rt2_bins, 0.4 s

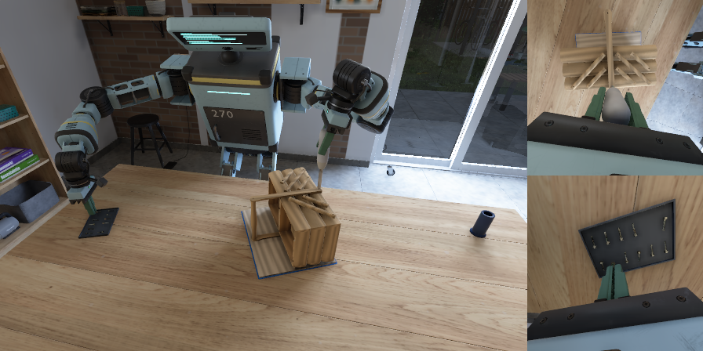R 552 -425 793, 0 0 -100, 95 32 0, 2. L 452 374 1087, 4 -25 -97, -99 -16 0, 34. Base. Camera 1213 364 1468, -82 -18 -54, -21 98 0

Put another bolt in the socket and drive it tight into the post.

0 128 128 128 128 128 128 245 130 128 128 128 128 128 200 128 128 128
